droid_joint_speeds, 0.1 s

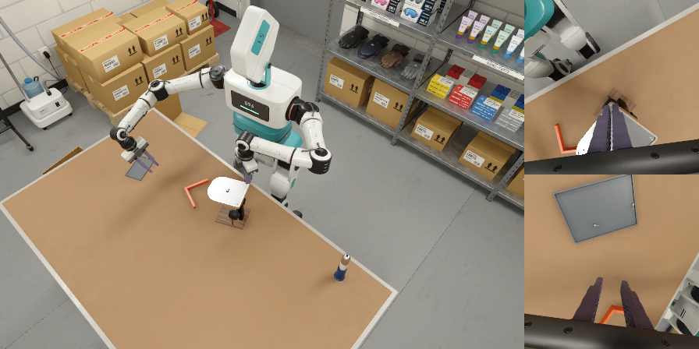R joints 69 55 -75 62 -78 93 -73, 476 -381 95, -21 35 -91, -95 15 28, 36. L joints 102 40 -92 120 -79 91 50, 367 134 239, 0 0 -100, 49 87 0, 5. Torso joints 378. Base. Camera 1201 757 1615, -51 -34 -79, -55 84 0

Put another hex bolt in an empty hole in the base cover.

[0.03, -0.07, -0.02, -0.23, -0.20, 0.09, -1.41, 0.72, 0.00, 0.00, 0.00, 0.00, 0.00, 0.00, 0.00, 1.00, 0.000, 0.000, 0.000, 0.00]
